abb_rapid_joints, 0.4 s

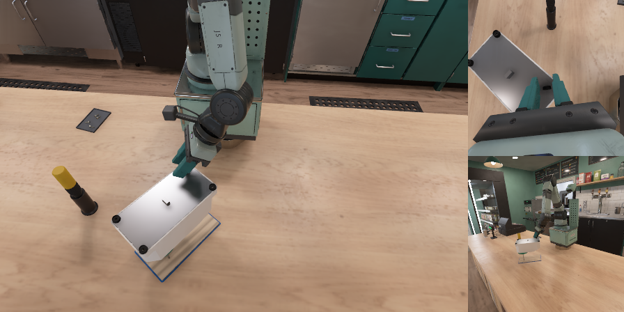R joints -9 24 8 137 -65 42 -29, 342 -62 220, 13 -55 -82, -97 -24 0, 28. Camera 726 97 756, -62 -5 -78, -8 100 1
MoveAbsJ [-9.3,24.3,7.9,136.9,-65.2,42.1,-28.8], vmax, fine, tool0;
g_MoveTo 27.9;

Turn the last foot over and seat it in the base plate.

MoveAbsJ [8.1,20.4,14.3,135.6,-45.8,30.0,-57.6], vmax, fine, tool0;
